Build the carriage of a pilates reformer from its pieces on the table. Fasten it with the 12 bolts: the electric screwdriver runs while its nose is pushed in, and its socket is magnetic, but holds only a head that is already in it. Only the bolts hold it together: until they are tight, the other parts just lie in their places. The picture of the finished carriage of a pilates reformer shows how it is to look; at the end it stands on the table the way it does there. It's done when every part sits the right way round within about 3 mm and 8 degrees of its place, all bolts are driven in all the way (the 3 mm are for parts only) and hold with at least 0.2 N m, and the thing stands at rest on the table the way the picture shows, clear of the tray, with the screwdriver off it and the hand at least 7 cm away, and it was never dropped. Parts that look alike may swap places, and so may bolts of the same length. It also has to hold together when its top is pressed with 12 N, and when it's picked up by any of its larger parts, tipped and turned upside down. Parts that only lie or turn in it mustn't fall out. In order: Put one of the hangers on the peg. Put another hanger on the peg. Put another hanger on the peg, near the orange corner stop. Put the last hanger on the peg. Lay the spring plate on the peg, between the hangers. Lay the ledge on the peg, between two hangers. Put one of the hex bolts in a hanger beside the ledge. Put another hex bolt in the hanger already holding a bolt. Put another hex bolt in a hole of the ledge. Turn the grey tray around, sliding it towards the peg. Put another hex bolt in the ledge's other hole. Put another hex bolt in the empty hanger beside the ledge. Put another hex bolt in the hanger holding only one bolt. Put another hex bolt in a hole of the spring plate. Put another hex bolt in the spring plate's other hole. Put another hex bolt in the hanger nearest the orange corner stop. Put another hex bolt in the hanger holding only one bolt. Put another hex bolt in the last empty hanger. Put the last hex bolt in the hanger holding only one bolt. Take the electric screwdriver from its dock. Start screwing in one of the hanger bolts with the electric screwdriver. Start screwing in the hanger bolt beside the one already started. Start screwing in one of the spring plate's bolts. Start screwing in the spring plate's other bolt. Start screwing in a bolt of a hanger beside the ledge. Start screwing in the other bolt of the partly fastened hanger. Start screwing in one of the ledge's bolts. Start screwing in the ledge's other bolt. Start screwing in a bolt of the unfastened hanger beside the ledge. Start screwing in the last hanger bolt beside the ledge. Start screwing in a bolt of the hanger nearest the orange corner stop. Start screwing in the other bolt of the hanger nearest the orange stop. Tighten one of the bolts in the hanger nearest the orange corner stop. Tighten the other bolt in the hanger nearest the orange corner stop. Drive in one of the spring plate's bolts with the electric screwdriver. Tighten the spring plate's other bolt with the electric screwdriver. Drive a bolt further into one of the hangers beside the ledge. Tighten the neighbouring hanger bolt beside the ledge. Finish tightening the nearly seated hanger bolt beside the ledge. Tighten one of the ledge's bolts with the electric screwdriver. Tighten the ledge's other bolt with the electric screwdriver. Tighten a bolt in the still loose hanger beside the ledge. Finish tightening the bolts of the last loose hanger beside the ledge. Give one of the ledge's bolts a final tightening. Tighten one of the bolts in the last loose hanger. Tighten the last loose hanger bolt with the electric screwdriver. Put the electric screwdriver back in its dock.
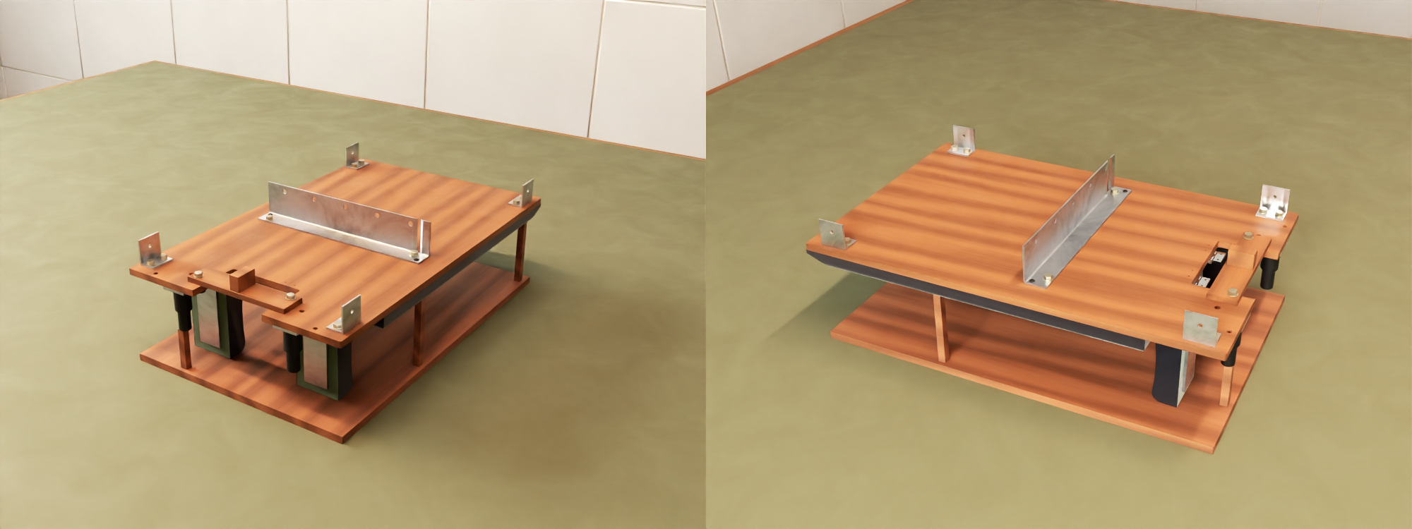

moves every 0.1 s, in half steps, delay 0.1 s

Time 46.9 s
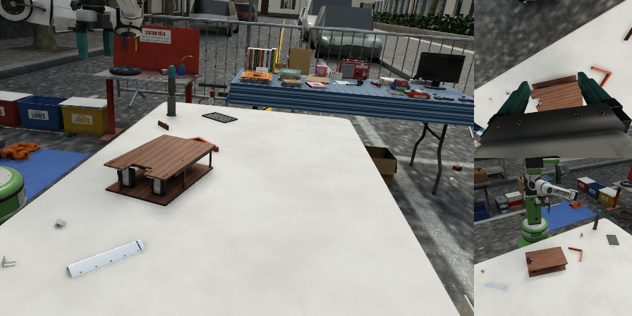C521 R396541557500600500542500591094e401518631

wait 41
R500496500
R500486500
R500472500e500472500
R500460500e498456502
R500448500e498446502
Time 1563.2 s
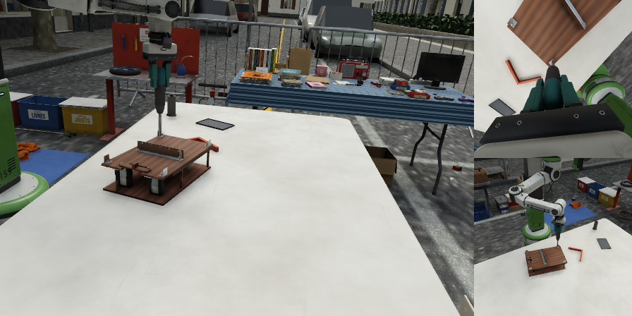C521 R443561562500600499418500443032e376495514

hold
R500496500
R500490500
R500482500
R502474500
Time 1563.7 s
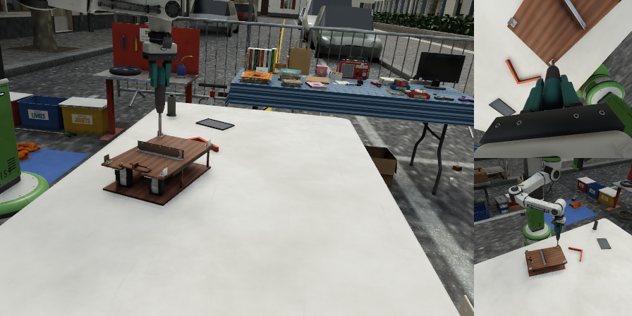C521 R443560562500600500418500443032e376494514

R502474500
R501478506
R500486514
R496492522
R496496522
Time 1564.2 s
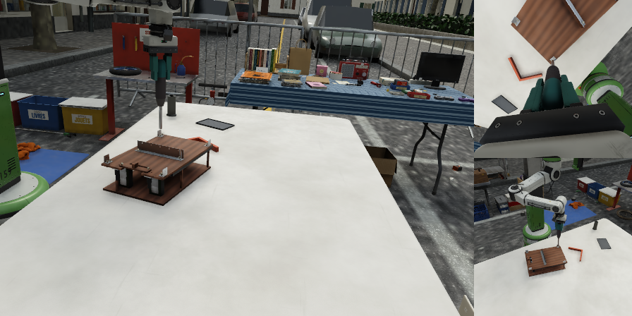C521 R443556564500600500418500443032e378492513

R497498518
hold
R497498504
hold
hold
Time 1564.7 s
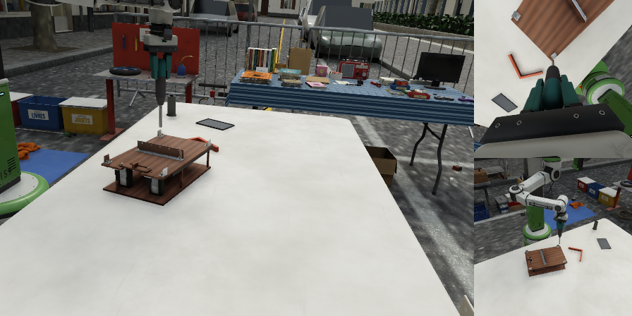C521 R442556567500600500418500443032e380492514

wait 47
R506498499498500502500
R520498501493500507500
R532502505486500510500
R528508515484500511500
R517512517484500509500
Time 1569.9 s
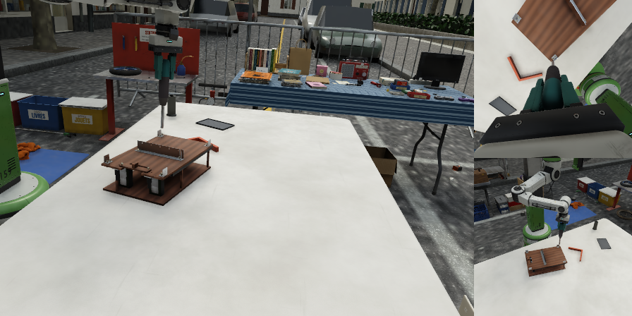C521 R445556567496600497418495443032e388491516

R506514511
R499512504
R498508502
hold
R500500500
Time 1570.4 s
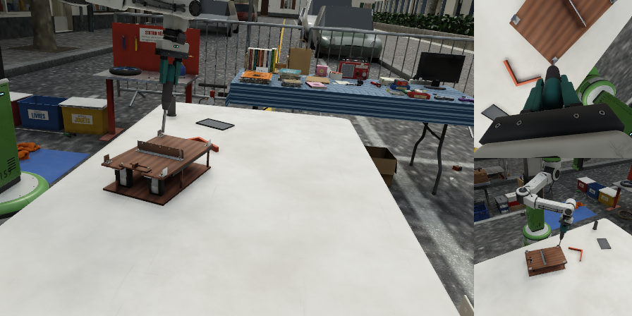C521 R448560570491599488419486444032e396491518

R500500500
R500500500
hold
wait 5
R498498500
R498500500
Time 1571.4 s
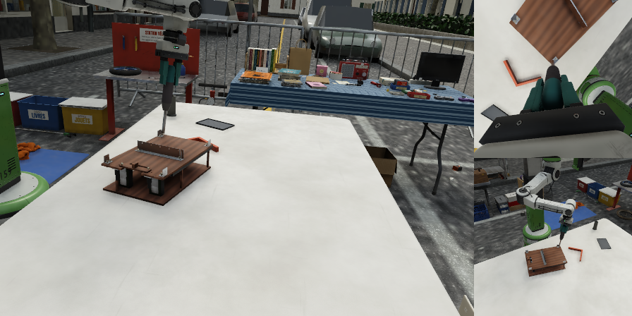C521 R448561570491599488419486444032e396491518

hold
hold
hold
hold
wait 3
R495498495502500498500
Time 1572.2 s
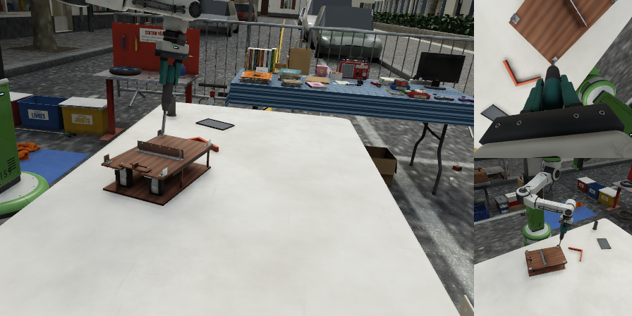C521 R448561570491599488419486444032e396491518

R488498488507500495500
R485498483512500492500
R487498483512500492500
R489498484511500494500
R489500484511500494500
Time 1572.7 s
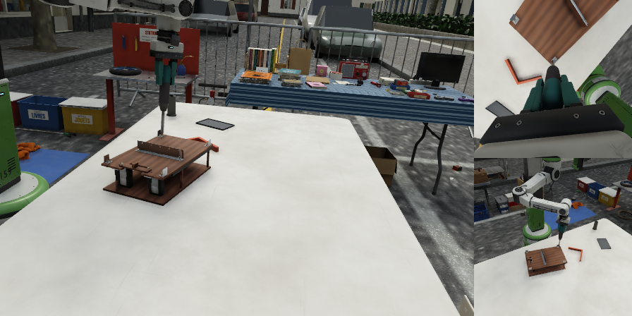C521 R446560567496600494418493443032e386492515

R490500488507500495500
hold
hold
hold
hold
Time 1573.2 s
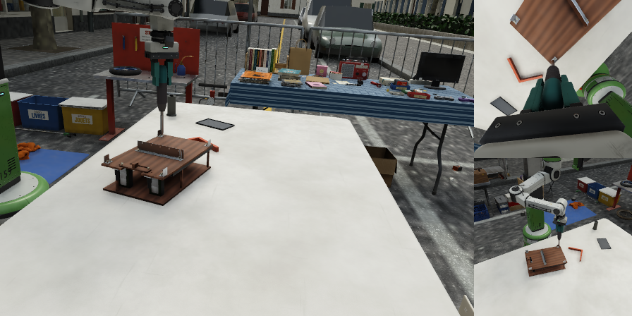C521 R444560565500600500418500443032e379494514

hold
hold
R498500500500488502500
R498500498500454502500e502496498
R500500498500422502500
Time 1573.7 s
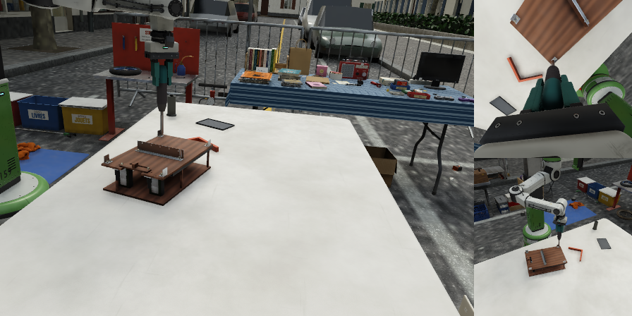C521 R444560564500600500419500442032e379493514

R502500498500410502500
R502500500498430502500
R502496500498500500500
R500496500498564500500
R498498500500590500500
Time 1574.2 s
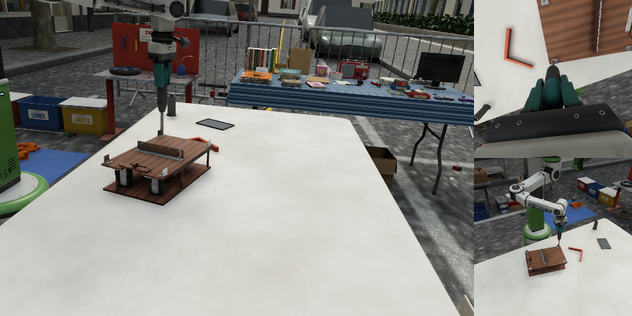C521 R444561564500600500464500407032e380491514

R496496499500580500500
R496494499500546500500
R498492500500526502500
R498492500500548502500
R498496500500566502500e493522503
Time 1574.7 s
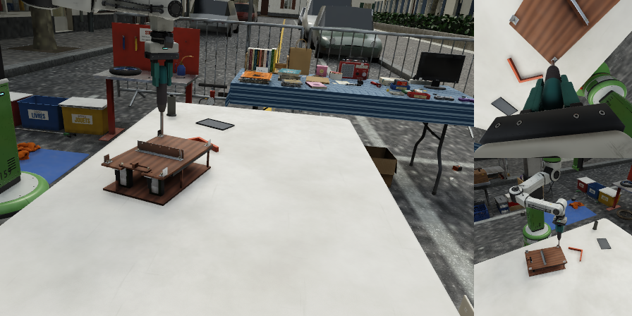C521 R444560564500600500416500446032e379494514

R500500498500544500500
R502502500500502500500
R502502500500454500500
R500500502500434500500
R500498500500456500500
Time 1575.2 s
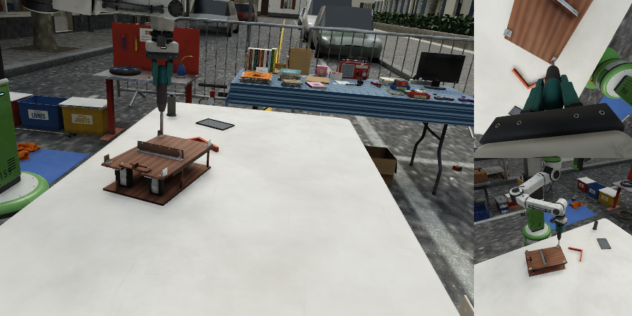C521 R444560564499600500408499460032e379496514

R498496502500496500500
R498494500500544500500
R498496500500566500500
R498500500500544500500
R500502502500504500500
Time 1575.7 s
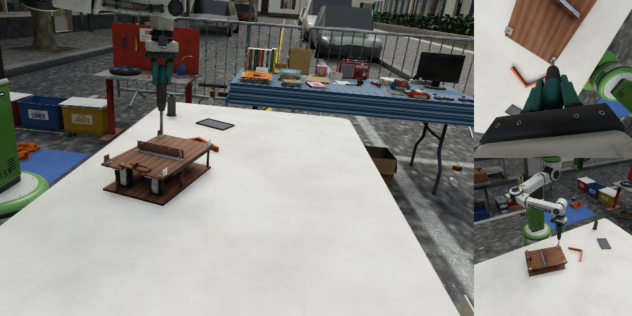C521 R444560564499600500405499468032e378496514

R500502500500456500500
R502502500500434500500
R500500500500456500500
R500500502500484500500
hold
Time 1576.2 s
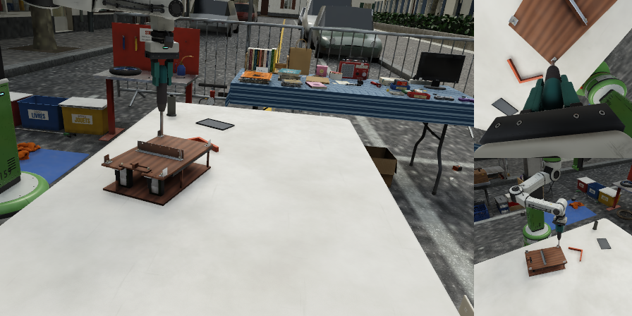C521 R444560564499600500417500444032e379493514

hold
hold
hold
R500500500500494500500
R502500500500462500500
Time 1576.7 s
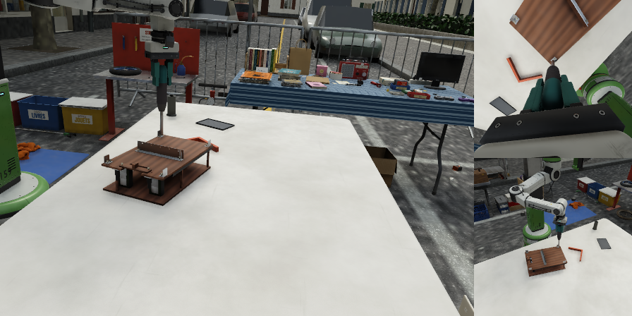C521 R444560564499600500418500442032e379493514

R504500503500428500500
R502500502500410500500e506486499
R500500502500420500500
R496500499500486500500
R496500499500554500500
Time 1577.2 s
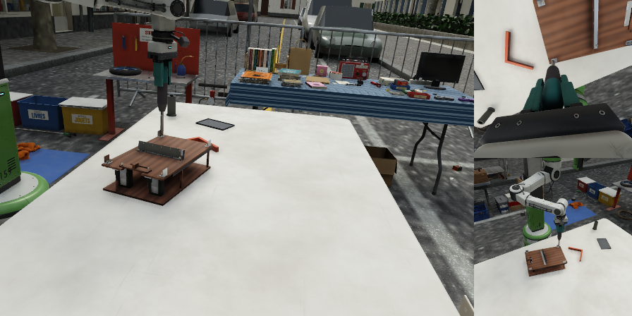C521 R444560565499600500464499407032e381490514

R498500498502586500500
R498500498500586500500
R500498500500554500500
R502494500500526500500
R502494500500542500500
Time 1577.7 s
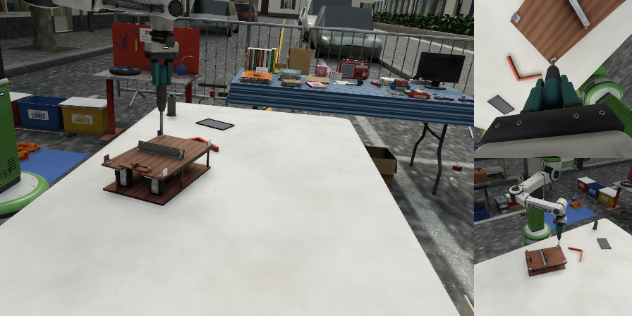C521 R444560564500600500419500441032e379493514

R500496500500566500500
R498500502500550500500
R498502502500512500500
R498500502500464500500
R500500500500432500500
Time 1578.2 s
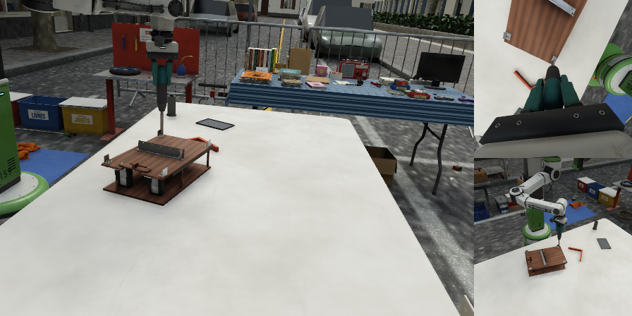C521 R444560564500600500404500472032e379496514

R500498498500448500500
R500494498500488500500e498502500
R500494498500536500500
R500496500500568500500
R500500500500552500500
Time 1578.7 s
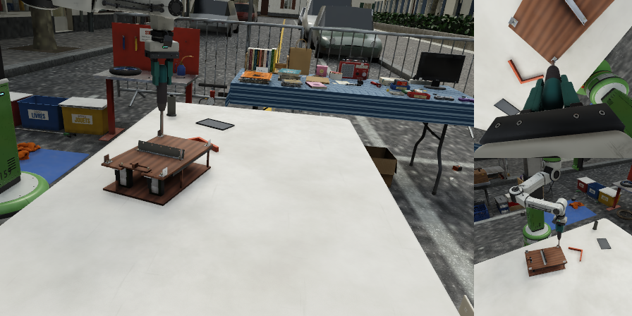C521 R444560564500600500412500453032e379495514

R500502502500512500500
R500502502500464500500
R500500502500432500500
R500498500500450500500
R500496500500482500500
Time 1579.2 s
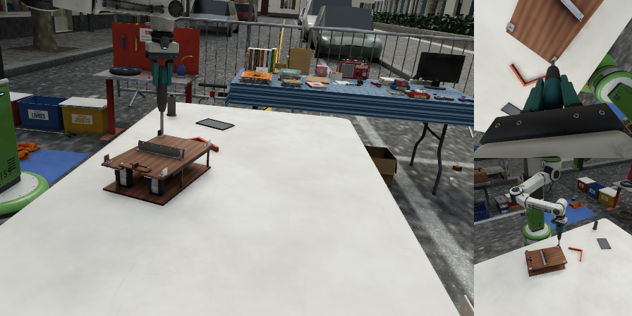C521 R444561564500600500414500450032e379494514

hold
hold
hold
hold
hold
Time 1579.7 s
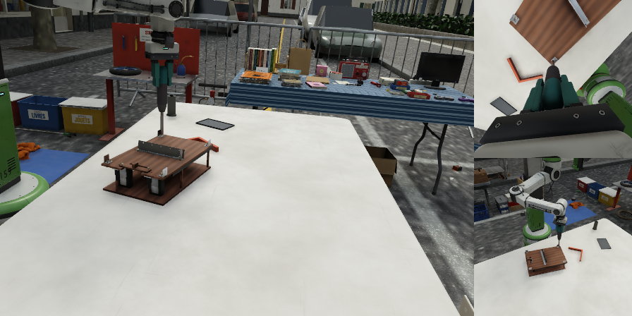C521 R444561564500600500418500443032e379494514

hold
R500498500
hold
R498498502
hold
hold
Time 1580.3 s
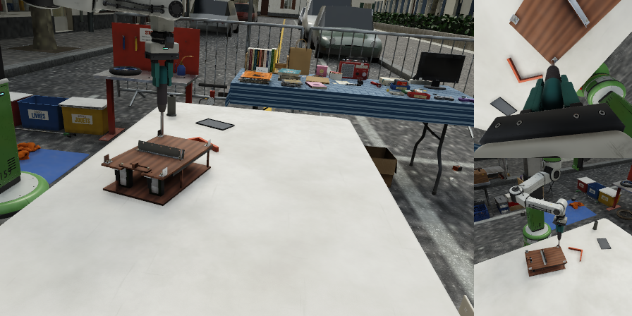C521 R444561564500600500418500443032e379494514

R500498500
hold
hold
hold
R500500500
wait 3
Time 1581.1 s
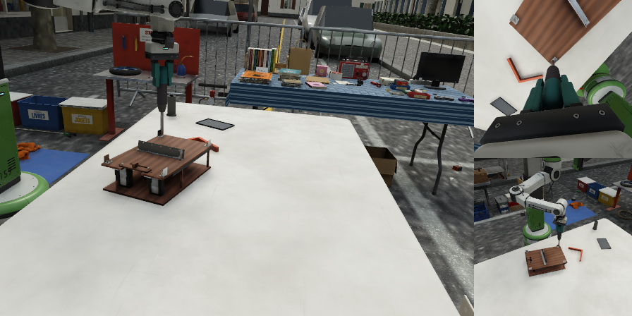C521 R444561564500600500418500443032e379494514

hold
hold
hold
hold
hold
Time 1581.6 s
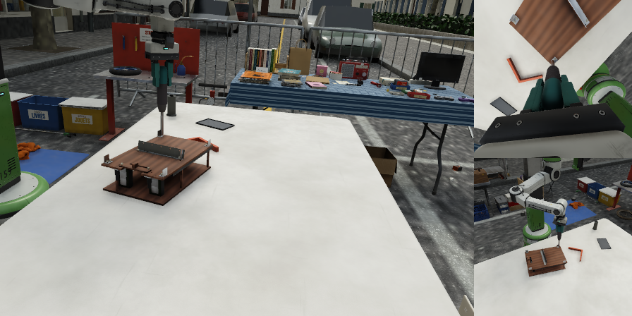C521 R444561564500600500418500443032e379494514

hold
hold
hold
R500500500
R502500500
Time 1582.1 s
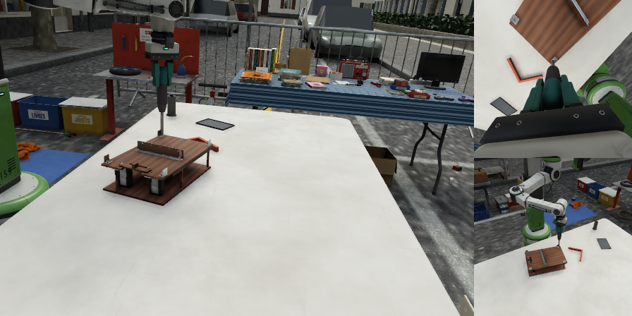C521 R444561564500600500418500443032e379494514

hold
R502500502
hold
R499500504
hold
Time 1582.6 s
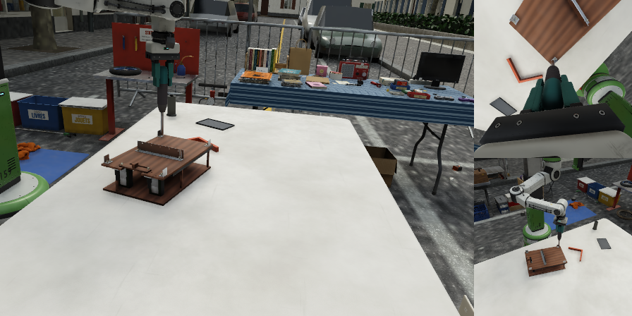C521 R444561565499600500418499443032e380494514

R498500502
R496500499
hold
hold
hold
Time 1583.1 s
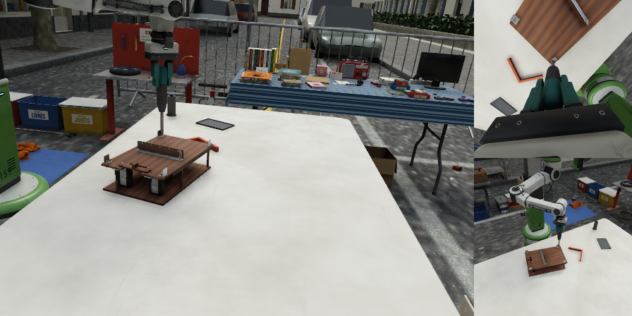C521 R444561565500600500418500443032e379494514

hold
hold
hold
hold
hold
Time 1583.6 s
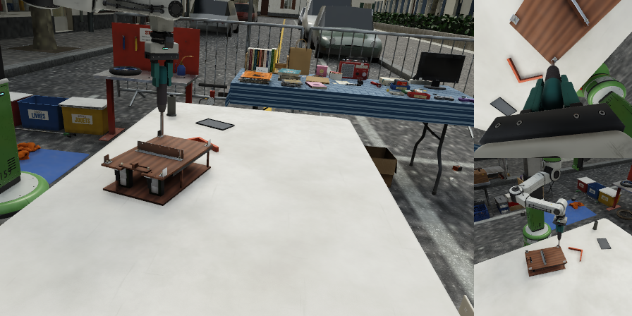C521 R444561565500600500418500443032e379494514

hold
R500500500
R504500499
hold
hold
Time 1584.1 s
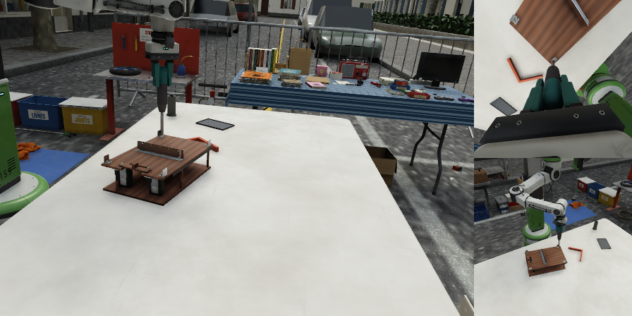C521 R444561564500600500418500443032e379494514

hold
hold
hold
hold
hold
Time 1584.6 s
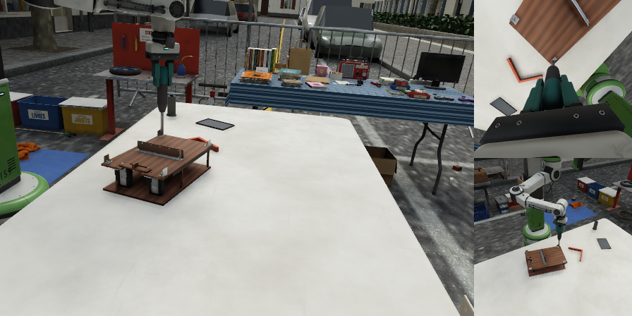C521 R444561564499600500418499443032e380494514

hold
hold
R498502500
R498508500
R500512500
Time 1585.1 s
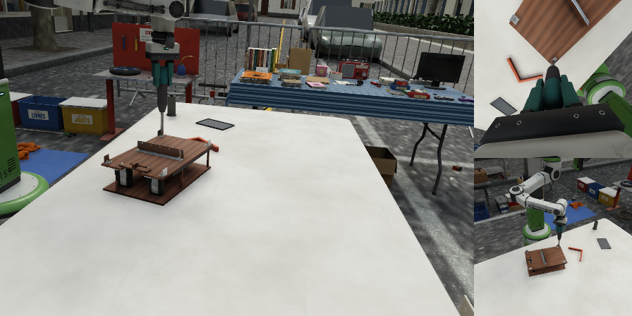C521 R444561564500600500418500443032e380494514

hold
R500506500
hold
R500504500
R500498500
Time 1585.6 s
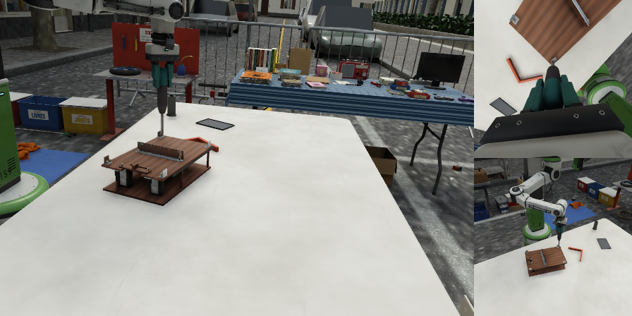C521 R444562564500600500418500443032e379494514

R500494500
R500496500
R500500500
R500506500
R500510500
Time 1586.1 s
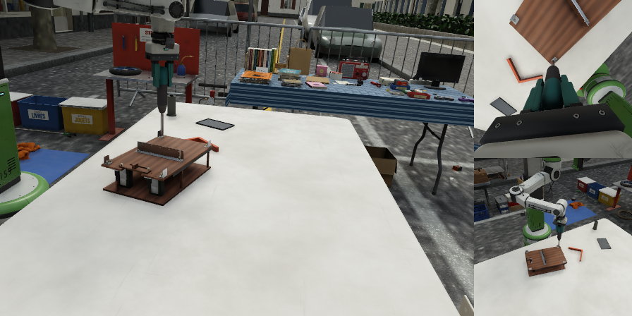C521 R444561564499600500418500443032e379494514

hold
hold
hold
R500502500
R500496500
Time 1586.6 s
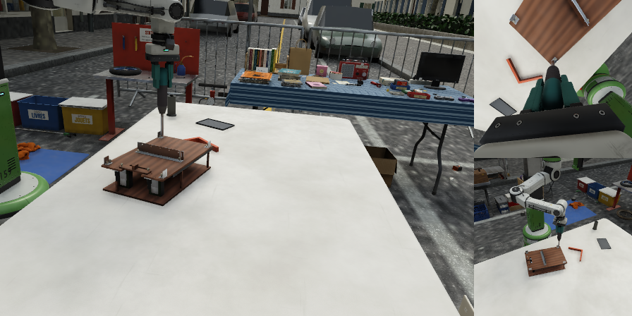C521 R444562564499600500418500443032e380494514

R500494500
hold
R500500502
R500506502
R500510502
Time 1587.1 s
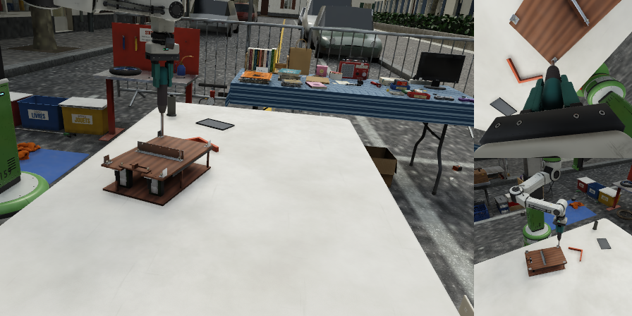C521 R444561564500600500418500443032e380494514

hold
hold
hold
R500504500
R500498500
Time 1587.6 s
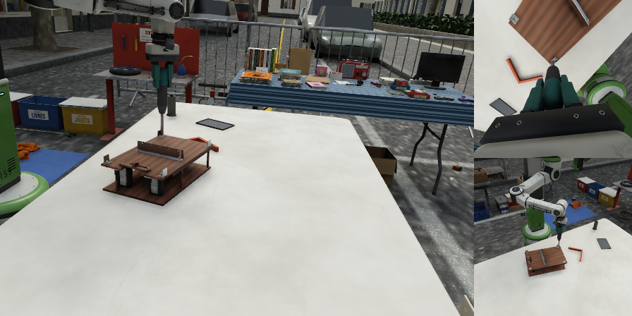C521 R444562564499600500418499443032e380494514

R500494500
R500496502
R500496502
hold
hold
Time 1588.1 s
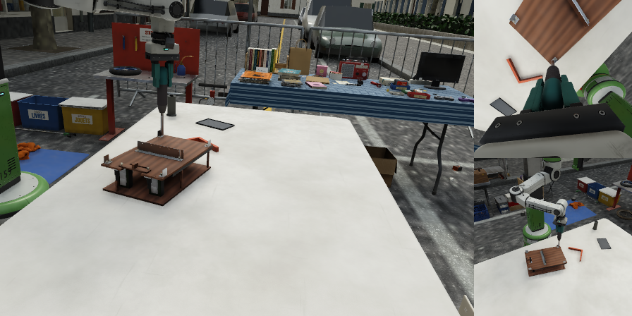C521 R444561564500600500418499443032e380494514

hold
hold
hold
hold
hold
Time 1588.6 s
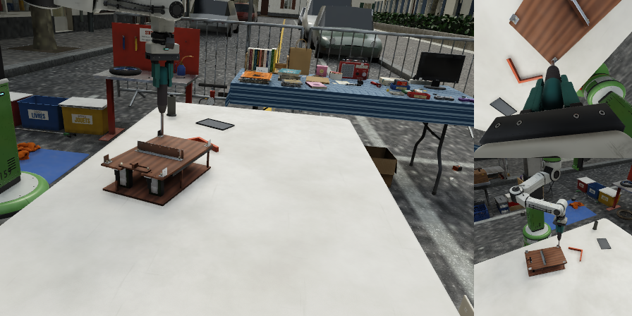C521 R444561564500600500418499443032e380494514

hold
hold
hold
hold
hold
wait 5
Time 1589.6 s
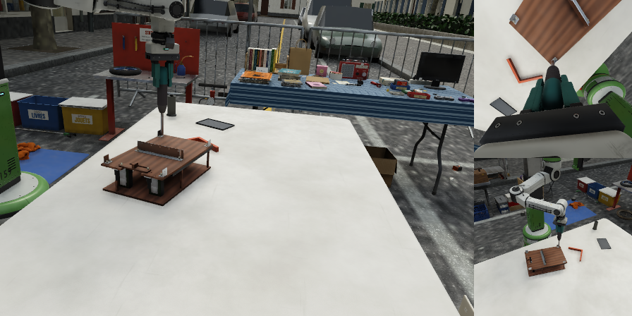C521 R444561564500600500418499443032e380494514

hold
hold
hold
hold
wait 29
R500498500
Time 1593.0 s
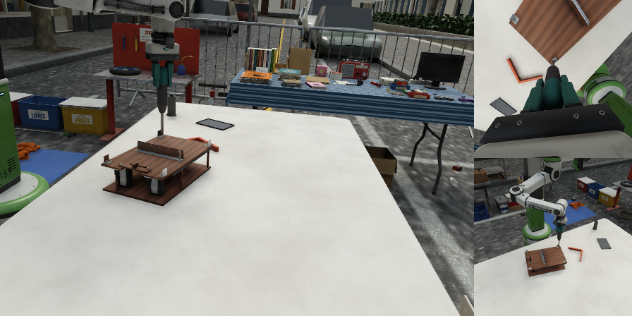C521 R444561564500600500418499443032e380494514

R500500500
R500502500
R500508500
R498510500
R498508500
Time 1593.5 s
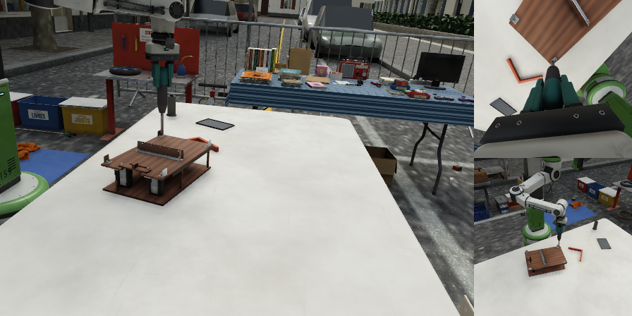C521 R444562564499600500418499443032e380494514

hold
R500506500502500500500
R500504500
R500496502
R498492502
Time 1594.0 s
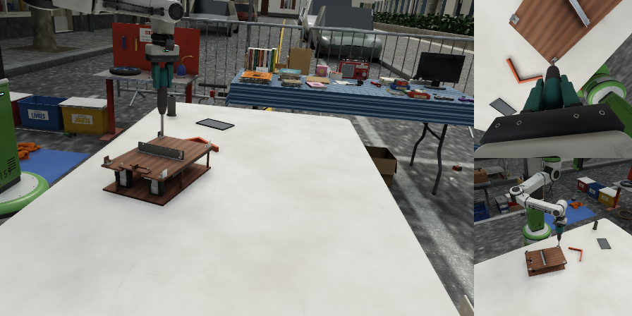C521 R444562564500600500418500443032e379494514

R498496502
R500500502
R500506502
R500510502
R498510502
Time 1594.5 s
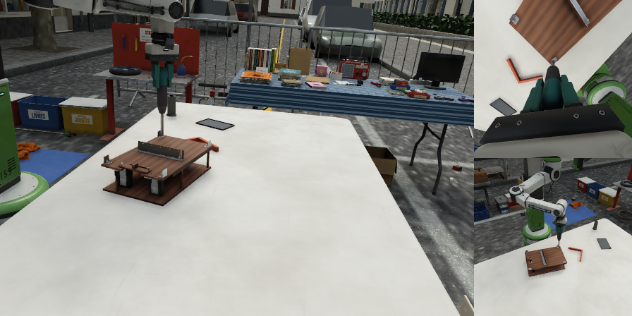C521 R444562564500600500418500443032e379494514

hold
hold
R500502502
R500496500
R500494500
